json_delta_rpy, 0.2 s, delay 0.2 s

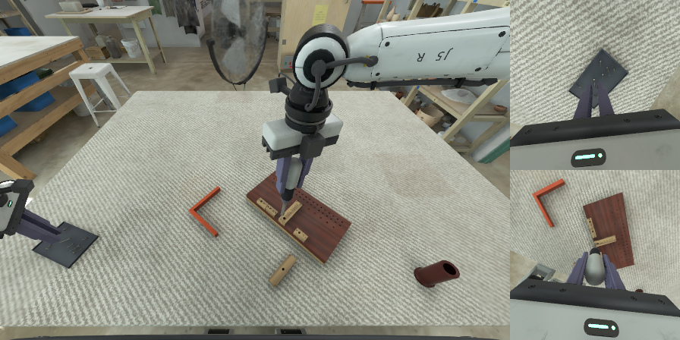R 406 -80 224, -1 0 -100, 34 -94 -1, 34. L 356 576 48, 0 -2 -100, -87 -49 1, 13. Base. Head 0 48. Camera 149 0 557, 67 0 -74, 0 -100 0

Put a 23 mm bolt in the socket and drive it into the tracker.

{"right": {"grip": 0.00}, "left": {"position": {"x": -0.4, "y": 0.4, "z": -0.7}}}
